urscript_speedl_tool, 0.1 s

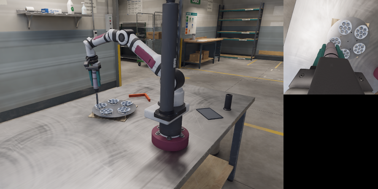R -280 338 1172, 4 99 13, 96 0 -26, 33. Camera 510, 0 33 94, 100 1 0

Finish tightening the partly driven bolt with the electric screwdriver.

speedl(in_tool([0.000, 0.000, 0.000, 0.00, 0.00, 0.00]), a=5)
rq_move(252)
